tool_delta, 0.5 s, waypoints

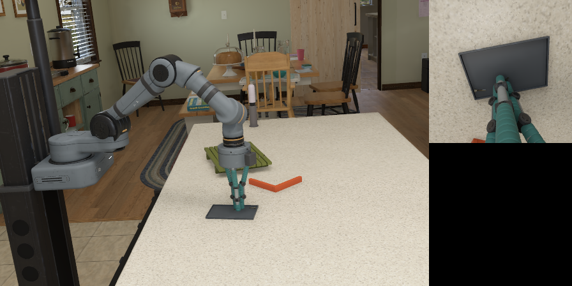R 23 617 1460, 0 100 0, -95 0 -32, 5. Base. Camera 631, -2 27 96, 100 8 0

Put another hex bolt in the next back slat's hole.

R484500461504495496495
